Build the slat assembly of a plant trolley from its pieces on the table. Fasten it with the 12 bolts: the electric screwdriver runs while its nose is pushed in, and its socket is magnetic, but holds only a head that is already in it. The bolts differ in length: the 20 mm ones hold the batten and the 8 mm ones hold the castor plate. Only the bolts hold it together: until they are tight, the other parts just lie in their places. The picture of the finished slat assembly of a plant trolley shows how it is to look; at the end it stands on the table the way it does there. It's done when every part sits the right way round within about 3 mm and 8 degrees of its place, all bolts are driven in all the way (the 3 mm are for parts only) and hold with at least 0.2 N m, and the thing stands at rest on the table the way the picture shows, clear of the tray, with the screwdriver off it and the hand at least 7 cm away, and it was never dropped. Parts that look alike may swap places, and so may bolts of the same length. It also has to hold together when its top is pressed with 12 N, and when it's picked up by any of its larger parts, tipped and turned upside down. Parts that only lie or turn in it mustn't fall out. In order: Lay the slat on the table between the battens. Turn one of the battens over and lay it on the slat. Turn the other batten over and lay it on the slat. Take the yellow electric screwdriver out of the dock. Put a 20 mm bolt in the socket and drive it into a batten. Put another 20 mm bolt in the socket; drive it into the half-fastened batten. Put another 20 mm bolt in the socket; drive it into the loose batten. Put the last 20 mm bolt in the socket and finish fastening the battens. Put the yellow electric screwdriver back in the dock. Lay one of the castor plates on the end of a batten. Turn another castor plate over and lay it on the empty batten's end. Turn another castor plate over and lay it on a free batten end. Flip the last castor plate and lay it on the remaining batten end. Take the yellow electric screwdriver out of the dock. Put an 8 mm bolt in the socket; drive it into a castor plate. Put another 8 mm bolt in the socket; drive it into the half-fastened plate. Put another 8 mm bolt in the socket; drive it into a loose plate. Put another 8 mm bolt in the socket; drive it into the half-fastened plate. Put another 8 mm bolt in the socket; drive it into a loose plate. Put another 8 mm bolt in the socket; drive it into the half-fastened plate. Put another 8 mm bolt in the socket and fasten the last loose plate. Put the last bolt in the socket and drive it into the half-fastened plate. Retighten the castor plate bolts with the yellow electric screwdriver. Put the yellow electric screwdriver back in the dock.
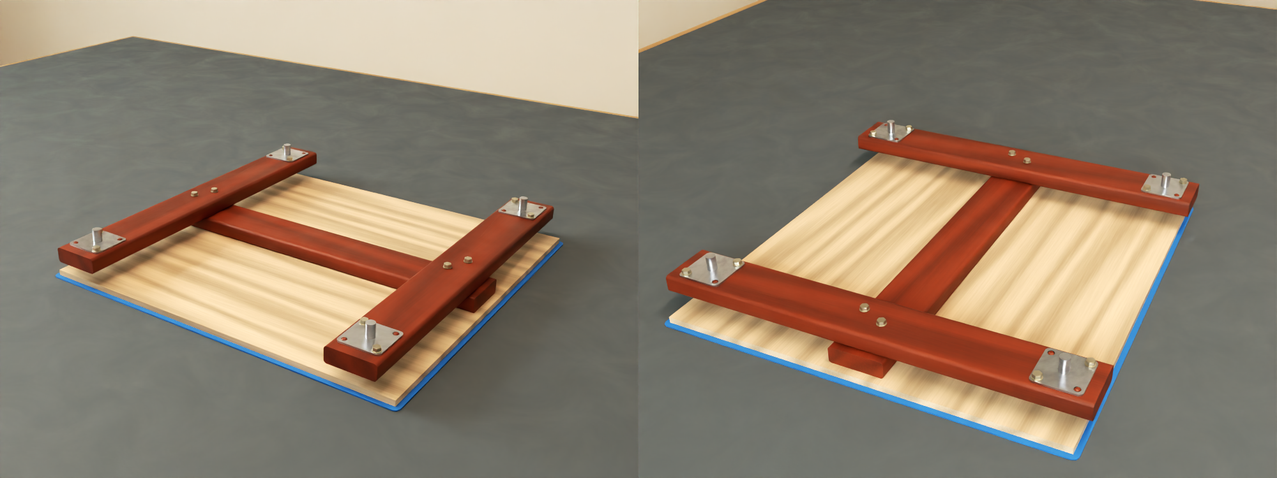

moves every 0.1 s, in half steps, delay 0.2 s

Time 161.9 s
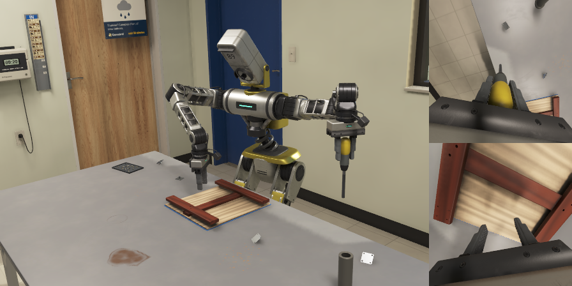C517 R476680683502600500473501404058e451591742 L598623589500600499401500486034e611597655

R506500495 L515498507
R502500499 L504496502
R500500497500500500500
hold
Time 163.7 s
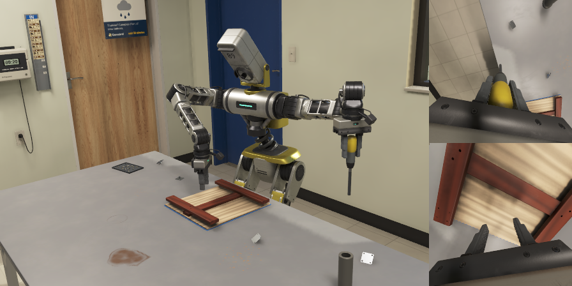C517 R477680684502600500476500403054e452590741 L602623593500600499401500485034e617598657

R433502574500512500496e446492572 L423490554501524502500e511494509
R433502574500512500500e442510580 L422492552501524502500
R430502573500510500497e442520587 L422492552501524502500
R427502573502510499500e447526590 L420494553500526500500
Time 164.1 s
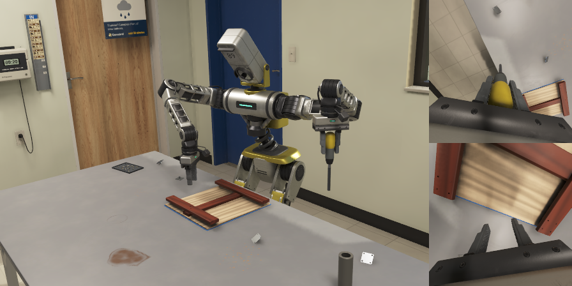C517 R462680699501600499468500405047e441587754 L587622604500600500400500501034e621598660

R427502573503510500497e455524592 L420494553500526500500
R426504576501510502500e463526596 L420496553502524499500
R428504577501510502496 L420494553501524502500
R429504576500512500500e479526597 L419492552501524502500
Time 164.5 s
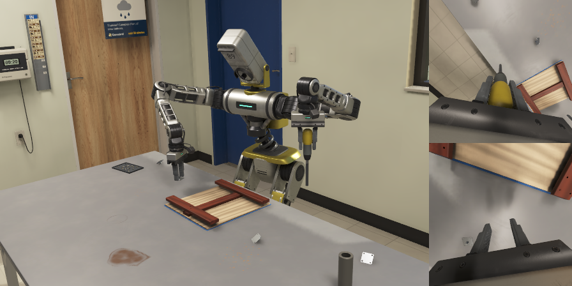C517 R449680712502600500462500407041e429592774 L572621614500600499402500518034e620597659

R429502576500512500497 L420492550500524500500
R430504578501510502500 L420494550500524500500e463474487
R432502579501510502497e502522588 L420492550501524502500
R432500577500510500500 L420490550501524502500
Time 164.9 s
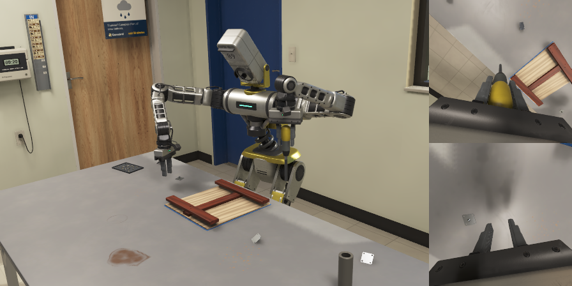C517 R432681731501600499454500411034e425597795 L553621626500600500407500537034e614594656

R429502576502512499496 L418492550500524500500
R429502572501512502500e512524568 L419492552500524500500
R430502573501510502497 L422494552500524500500
R430502573501510502500 L426494549500524500500
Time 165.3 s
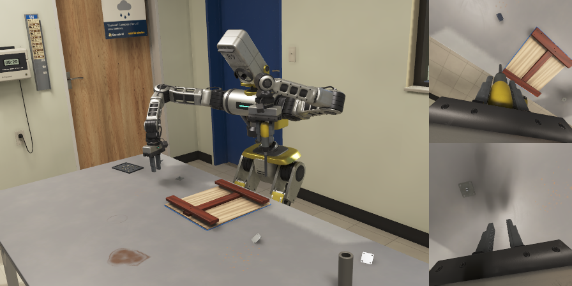C517 R417681747501600500447500415027e426601813 L536619637500600500415500552034e603589654

R429500572500510500496 L437498539500520500500
R428498575500512500500 L454498526501514502500
R428500577500512500497 L473496517501508502500
R429500576501510502500 L489496508
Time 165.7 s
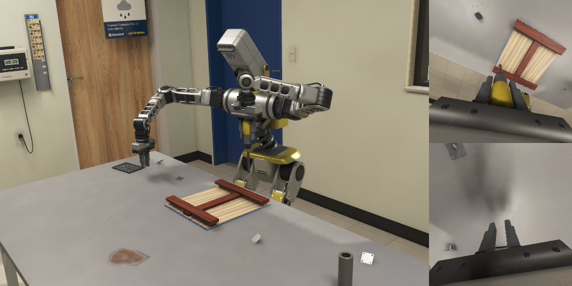C517 R404682761501600499442500419020e429605825 L522619646500600500423500564034e591585652

R428502575501510502497
R429504576501510502500
R431508575500510500497
R435510567500510500500
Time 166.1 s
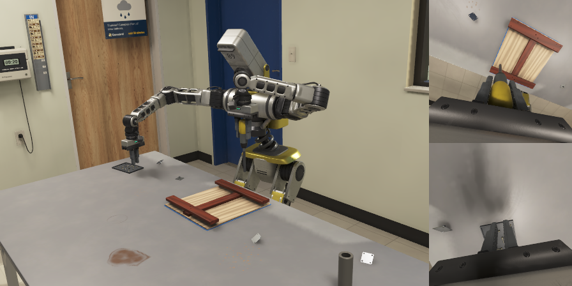C517 R387682779501600499434500425014e432607831 L519618648500600501426499567034e588584651

R444514553501508502500
R468522531501506502500
R488526511
hold
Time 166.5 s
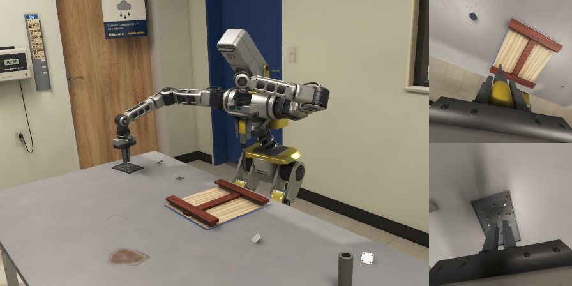C517 R374684792501600500430500429011e432608830 L519618648500600501426499567034e588584651

R500504500
hold
hold
hold
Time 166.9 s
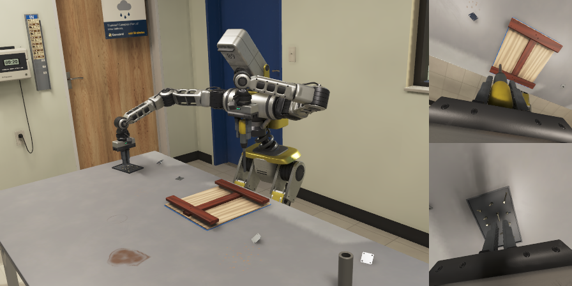C517 R373687793500600500429500429011e431609829 L519618648500600501426499567034e588584651

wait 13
R502502499
R505510496e498494497
R506518495
R506522495
R506522498
R503518498
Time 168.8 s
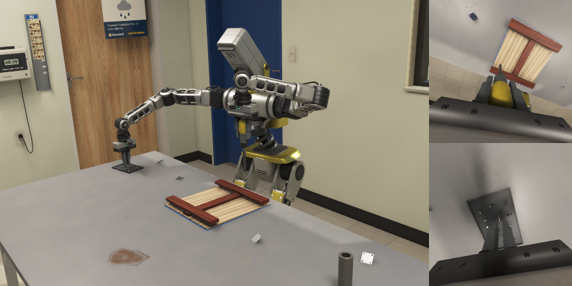C517 R374689792500600500429500429011e431608828 L519618648500600501426499567034e588584651

R502514499
R500512500
R498510501
hold
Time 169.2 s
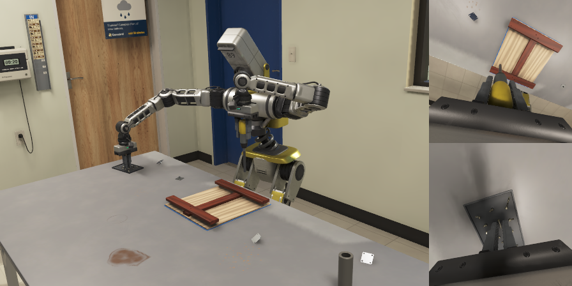C517 R375693792500600500429500430011e430609828 L519618648500600501426499567034e588584651

R498508501500498500500
hold
hold
hold
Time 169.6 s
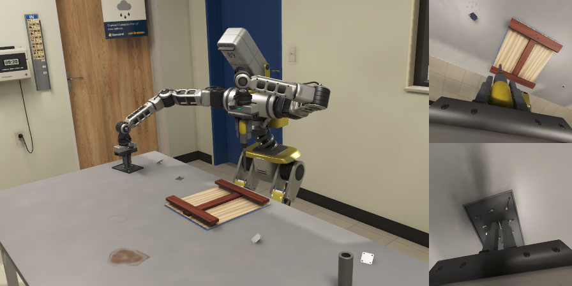C517 R375693792500600500429500430011e430609827 L519618648500600501426499567034e588584651

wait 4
R498506501
R498504501
R498502501
R498498501
hold
hold
hold
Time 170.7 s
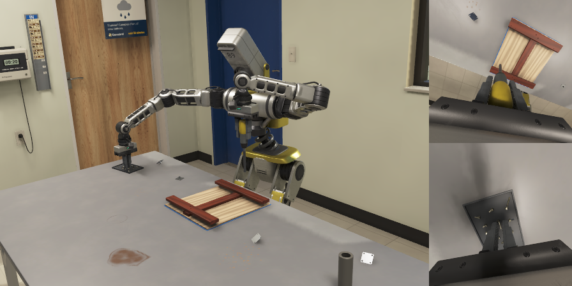C517 R375693792500600500430500429011e430609827 L519618648500600501426499567034e588584651

R500502503
R500504503
R501506502
R500506500
hold
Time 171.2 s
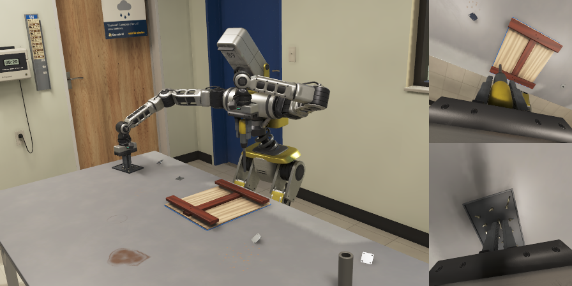C517 R375693792500600500430500429011e430609828 L519618648500600501426499567034e588584651

hold
R501506502500500500496
hold
hold
hold
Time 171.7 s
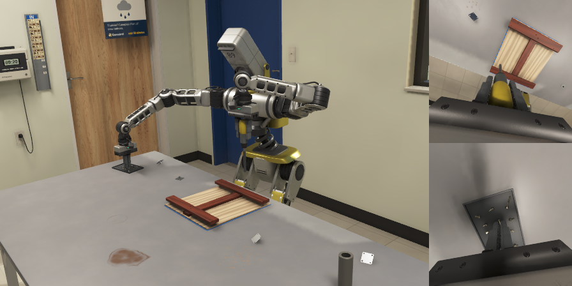C517 R375693792500600500430500429004e430609828 L519618648500600501426499567034e588584651

R500506500500500500495
hold
hold
hold
hold
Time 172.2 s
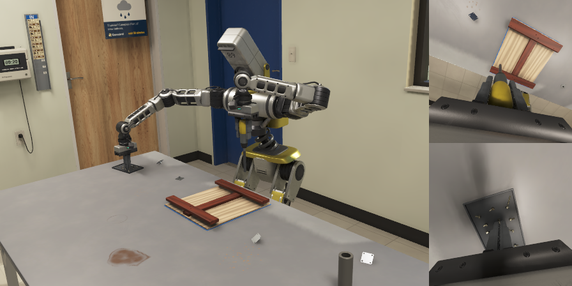C517 R375693792500600500429500429002e431609828 L519618648500600501426499567034e588584651

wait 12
R499502498 L495498504
R499490498 L487496512
R504474495499500498500 L473496524
R512460489496500495500 L458496541
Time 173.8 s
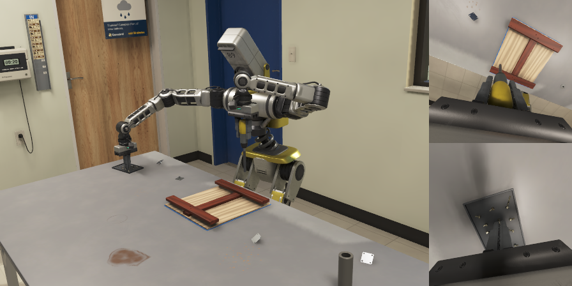C517 R375693792500600500430500429002e431609828 L519618648500600501426499567034e588584651

R524462475493500490500 L443496551498500501500
R544474455488500487500 L434492558
R560484436483500483500 L430490561
R570486427479500478500 L430490563
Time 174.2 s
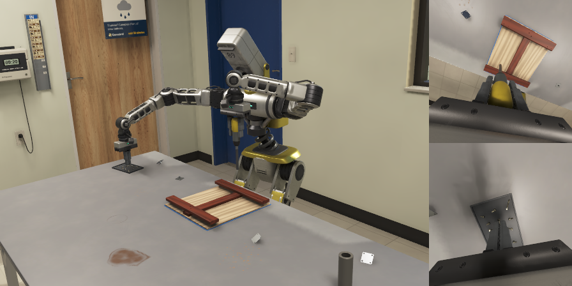C517 R377687789503600497430500429002e432608830 L510618656500600500426500567034e580581652

R575484426480498475500 L431492565
R573482427481498477500 L433492564e430478526
R570482427479500478500 L433492564
R571482424478500476500 L433492564
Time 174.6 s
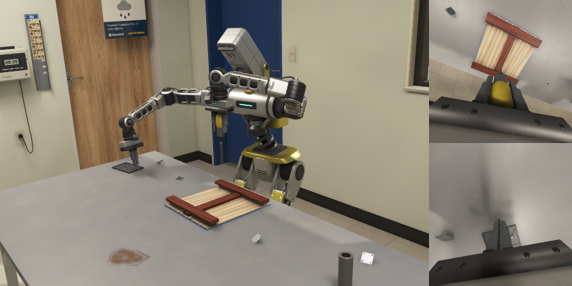C517 R390684777515598486430501429002e432608831 L497616667500600500426500567034e565578655

R571480424478500476500 L434494563
R571478424479498478500e492496486 L438498557500500503500
R571480424479498478500 L451506545
R571480424479500478500 L476516525
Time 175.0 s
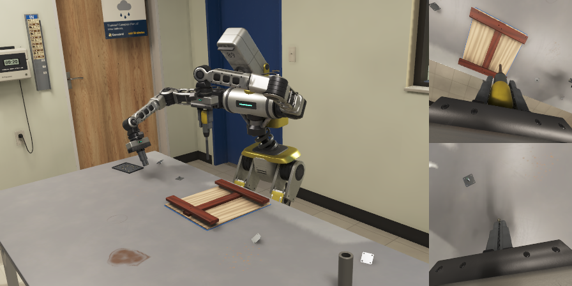C517 R407679759533589470430501428002e431608829 L481615683500600500426500567034e549574662

R572482425479500478500 L493518507
R570480427478500476500
R570480427478500476500 L500500500
R569480428479500478500e489506471
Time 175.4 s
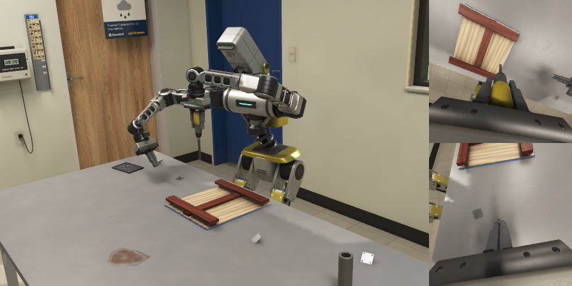C517 R422675743547578458431502428002e430609825 L475618689499600500426499567034e543574666

R570478427479500478500
R570476427478500479500
R570476427479500478500
R567476426479500478500
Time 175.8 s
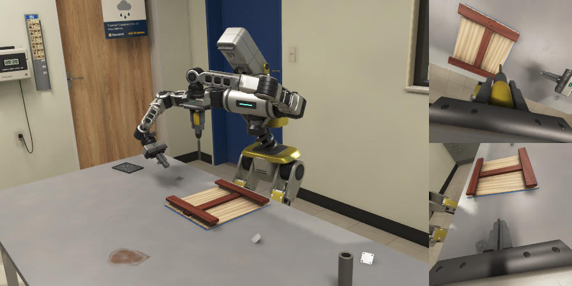C517 R437671727558561447432502427002e427611819 L475618689499600500426499567034e543575666

R567476426479500478500e491524454
R566478427478500479500
R566476427478500479500
R567474429479500478500
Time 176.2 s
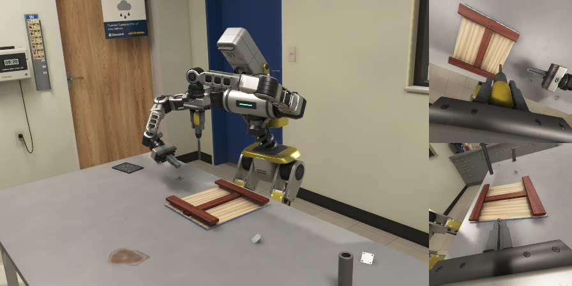C517 R452666711567542439432502427002e425616811 L475618689498600500426499567034e543575666

R567474432479500478500
R562476435480500480500e508544447
R550482444483500483500
R536490461489500488500
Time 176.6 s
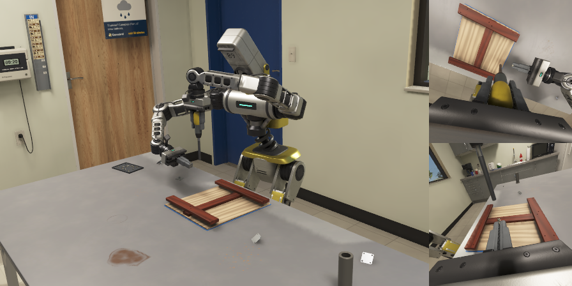C517 R466660696572521434433501426002e426624800 L475618689498600500426499567034e543575666

R519496479493502493500
hold
hold
R501500502
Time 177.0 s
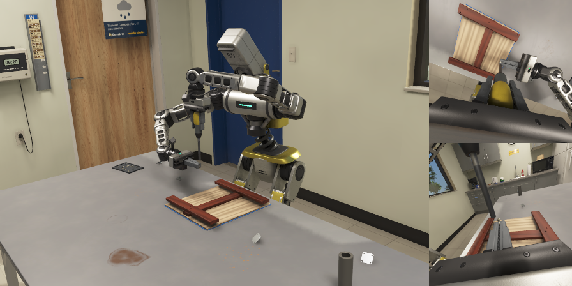C517 R474658687574508433433500426002e428631792 L475618689498600500426499567034e543575666

hold
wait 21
L499500496
L496502488
L496502488
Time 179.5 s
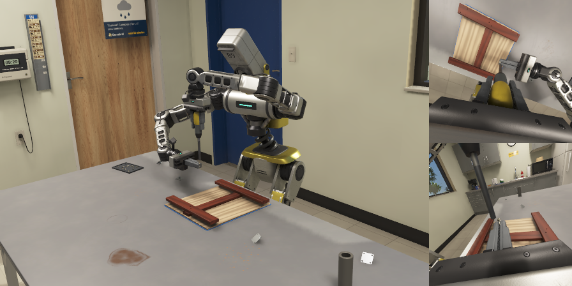C517 R474658687573508433432500426002e428632792 L475618689498600500426499567034e543575666

L500504493
L500504497
L500506497
L499506498
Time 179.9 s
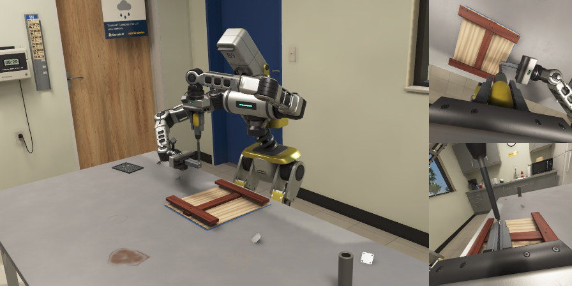C517 R474658687573508433432500426002e428632792 L474619687498600500426499567034e543576666

L500506500
R500498500 L500504500
L500504500
L500506500
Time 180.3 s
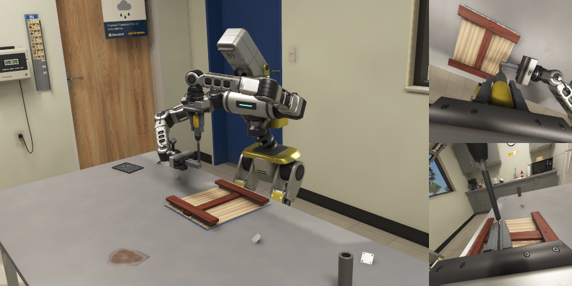C517 R474658687573508432432500426002e428632792 L474620687499600500426499567034e543576665

hold
L500506500
L500508500
hold
L500508500
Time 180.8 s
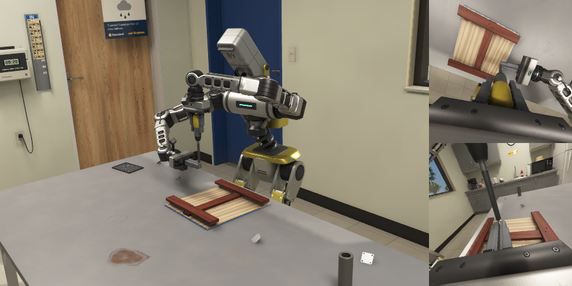C517 R474658687573509432432500426002e428631792 L474620687498600500426499567034e543577665

hold
hold
hold
L500506500
